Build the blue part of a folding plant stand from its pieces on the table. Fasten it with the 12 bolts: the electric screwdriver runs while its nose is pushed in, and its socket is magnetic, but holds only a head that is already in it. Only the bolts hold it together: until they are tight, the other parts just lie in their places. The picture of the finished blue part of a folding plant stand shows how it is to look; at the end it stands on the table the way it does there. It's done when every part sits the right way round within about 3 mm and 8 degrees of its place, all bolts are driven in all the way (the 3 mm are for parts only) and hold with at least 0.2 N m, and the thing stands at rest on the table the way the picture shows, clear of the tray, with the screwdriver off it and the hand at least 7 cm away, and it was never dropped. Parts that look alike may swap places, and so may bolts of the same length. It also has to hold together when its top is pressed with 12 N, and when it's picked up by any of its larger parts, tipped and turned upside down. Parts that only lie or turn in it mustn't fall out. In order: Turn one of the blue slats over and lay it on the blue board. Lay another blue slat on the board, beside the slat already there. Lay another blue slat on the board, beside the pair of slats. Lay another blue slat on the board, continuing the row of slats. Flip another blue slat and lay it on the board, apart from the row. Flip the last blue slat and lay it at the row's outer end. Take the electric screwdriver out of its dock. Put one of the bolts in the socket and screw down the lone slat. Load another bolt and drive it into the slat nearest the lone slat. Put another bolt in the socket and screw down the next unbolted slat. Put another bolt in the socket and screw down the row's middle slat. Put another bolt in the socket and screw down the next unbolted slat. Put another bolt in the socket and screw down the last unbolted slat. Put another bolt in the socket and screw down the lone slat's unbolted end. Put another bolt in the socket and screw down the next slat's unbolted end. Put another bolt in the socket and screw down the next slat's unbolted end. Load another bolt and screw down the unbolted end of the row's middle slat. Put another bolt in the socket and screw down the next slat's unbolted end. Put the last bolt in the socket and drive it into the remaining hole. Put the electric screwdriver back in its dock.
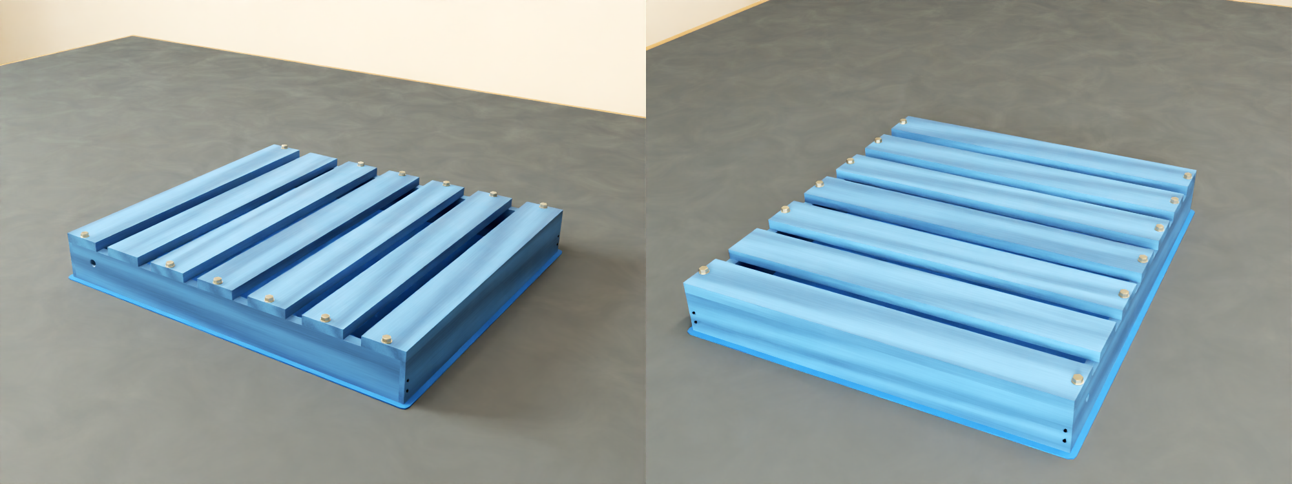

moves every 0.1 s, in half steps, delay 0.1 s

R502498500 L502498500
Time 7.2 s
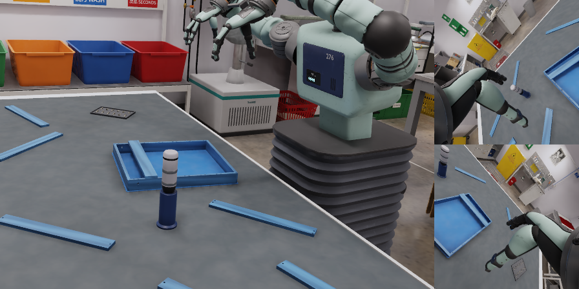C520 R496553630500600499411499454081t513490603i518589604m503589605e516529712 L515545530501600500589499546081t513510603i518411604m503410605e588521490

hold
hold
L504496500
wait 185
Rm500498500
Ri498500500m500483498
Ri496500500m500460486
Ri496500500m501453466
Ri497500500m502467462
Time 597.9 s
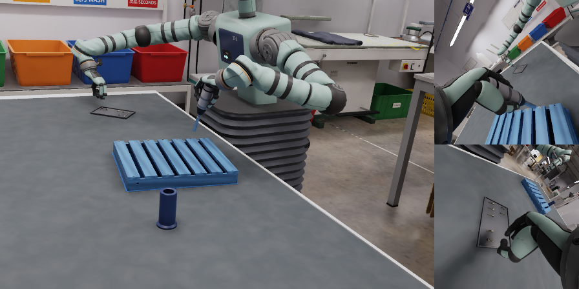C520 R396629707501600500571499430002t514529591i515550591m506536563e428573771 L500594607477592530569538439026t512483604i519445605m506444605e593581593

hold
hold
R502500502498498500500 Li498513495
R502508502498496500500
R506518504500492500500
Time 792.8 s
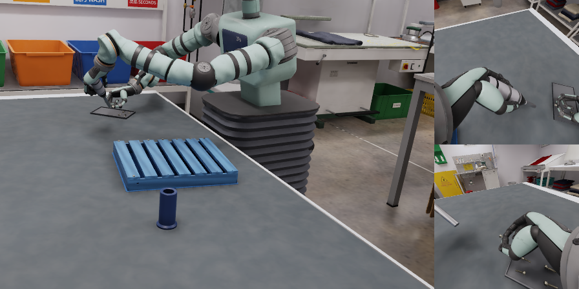C520 R416630682491559420401504515000t514534590i516544591m506537557e451597787 L410601644514568572578448535026t512482604i520444605m506443605e496575611

R502496492488502502500e520526496 L494510546506488490500
L500512534502494494500
L506514526t503475492
L506510516500500500500
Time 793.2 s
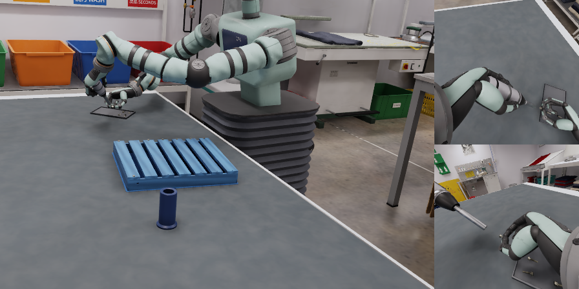C520 R416629681490554417401505515000t514534590i516544591m506537557e453601787 L409605653514566574573443538026t512482604i520444605m506443605e494576616

R502496498 L504504508
hold
L504496500
Rt500501500
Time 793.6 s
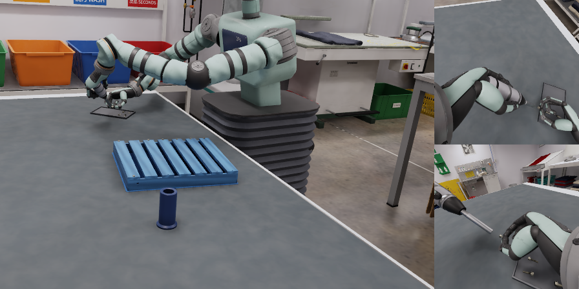C520 R416629681490555417401505515000t514534590i516544591m506537557e453601786 L409606654514566574573443537026t512482604i520444605m506443605e494576617

hold
hold
hold
Ri501498499
hold
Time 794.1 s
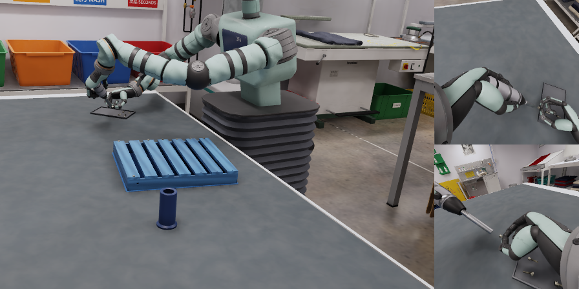C520 R416629681490554417401505515000t514534590i516544591m506537557e453601786 L409606654514566574573443537026t512482604i520444605m506443605e494576616

hold
hold
hold
hold
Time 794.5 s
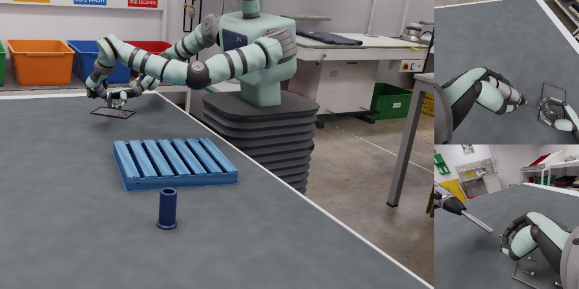C520 R416629681490554417401505515000t514534590i517544591m506537557e453601786 L409606654514566574573443537026t512482604i520444605m506443605e494576616

Rt501501500
hold
hold
R502496500496500500500e510512498 L504494498500496498500
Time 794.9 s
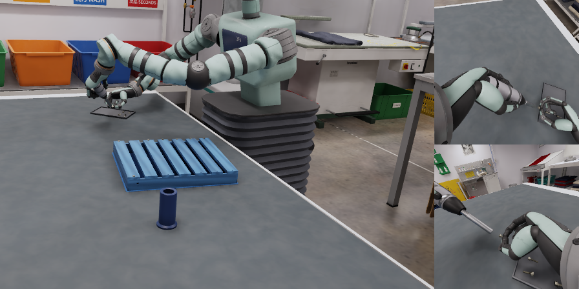C520 R416629681490555417401505515000t515534590i517544591m506537557e453601786 L409606654514566574573443537026t512482604i520444605m506443605e494576616

R502496498490502500500i500498498 L504494498500494494500
R504498498482502502500e532536500 L504494500498494492500
R504498498478502504500e546546498 L504494500498494492500
R502498498482504504500
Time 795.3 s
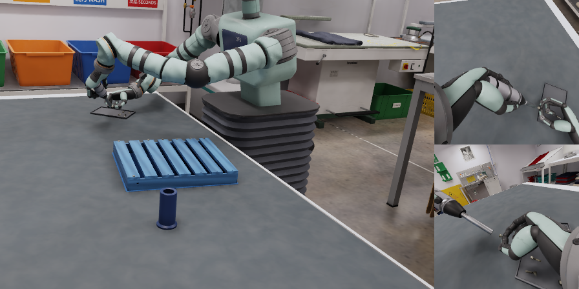C520 R416629680488544411401506516000t515534590i516544591m506537557e460608787 L409606654514566574568439541026t512482604i520444605m506443605e493575617

R502498498486502502500e530528494
hold
hold
hold
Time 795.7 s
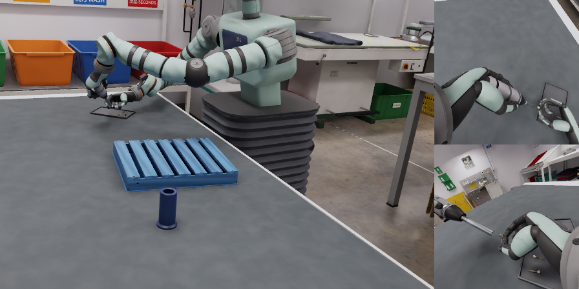C520 R415629680487539409402506516000t515534590i516544591m506537557e464611787 L409606654514566574567439542026t512482604i520444605m506443605e493575617

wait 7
Lm499512495
hold
hold
hold
hold
R502494498502502500500
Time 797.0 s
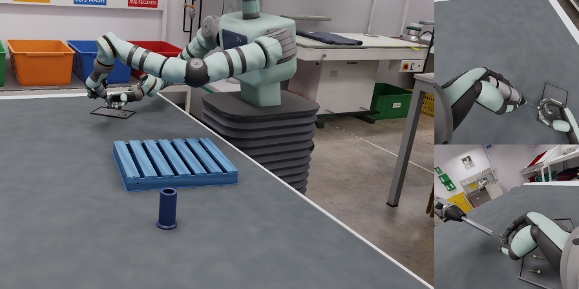C520 R415629680487539409402506516000t515534590i516544591m506537557e464611787 L409606654514566574567439542026t512482604i520444605m505443605e493575617

R502492492508504500500
R502492488514504500500
R502492486516502500500
R502492488512502500500i500498499
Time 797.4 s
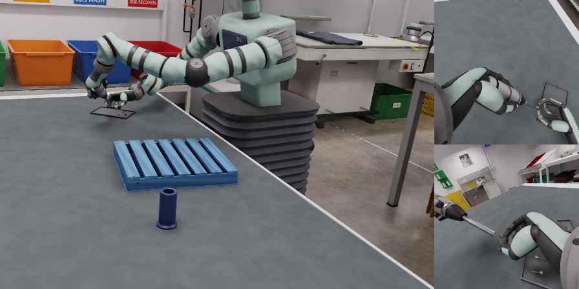C520 R415629678485545412402505519000t515534590i516544591m506537557e462611783 L409606654514566574567439542026t512482604i520444605m505443605e493575617

R502492492506502500500
R502492498
R502494500
hold
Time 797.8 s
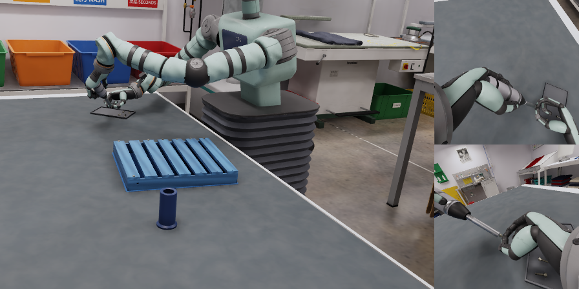C520 R415628677484549414402504520000t515534590i516544591m506537557e461611782 L409606654514566574567439542026t512482604i520444605m505443605e493575617

hold
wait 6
R502496498t499502500
R502494494
R502494492
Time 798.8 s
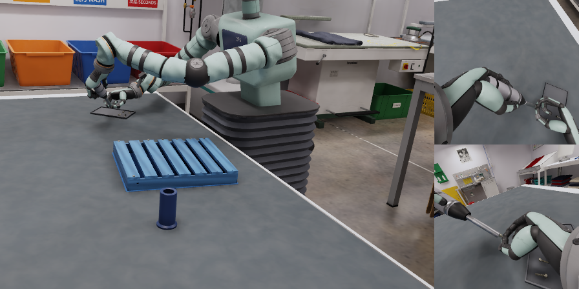C520 R415628676484549414402504520000t515535591i516544591m506537557e461611781 L409606654514566574567439542026t512482604i520444605m505443605e493575617

hold
Rt501501499
R504496504
R504500508
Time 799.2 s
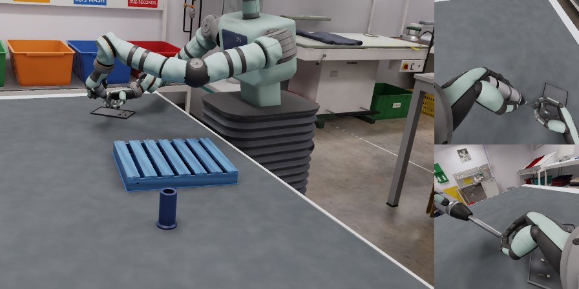C520 R415627676484549414402504520000t515534591i516544591m506537557e461611781 L409606654514566574567439542026t512482604i520444605m505443605e493575617

R504504510
R504504510
R504504508
R504504508
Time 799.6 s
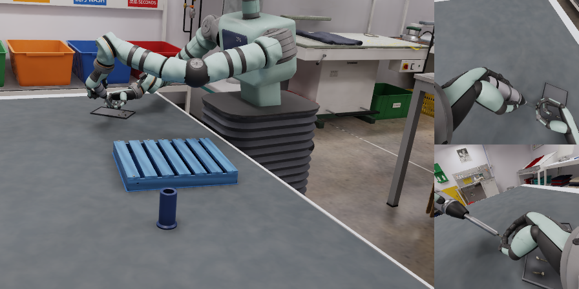C520 R415629678484549414402504520000t515534591i516544591m506537557e462611783 L409606654514566574567439542026t512482604i520444605m505443605e493575617

R506498508t500503499
R506494506t500502499i500499500
hold
hold
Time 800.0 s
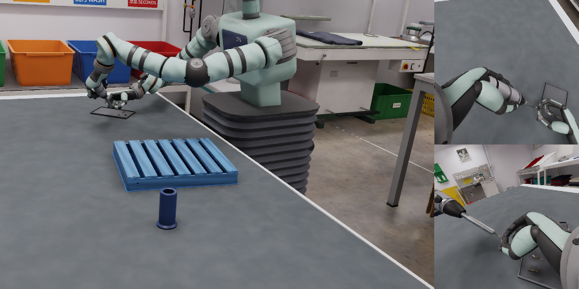C520 R416629679484549414402504520000t515535590i516543591m506537557e463611784 L409606654514566574567439542026t512482604i520444605m505443605e493575617

R502496500
hold
Rt500502499
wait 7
Lt502476493
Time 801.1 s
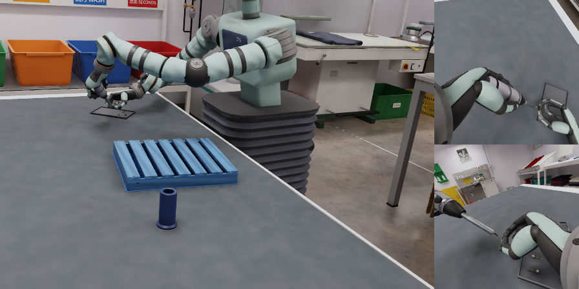C520 R416629679484549414402504520000t515535590i516543591m506537557e463611784 L409606654514566574567439542026t512482604i520444605m505443605e493575617

hold
hold
Lt502475492i499513496
hold
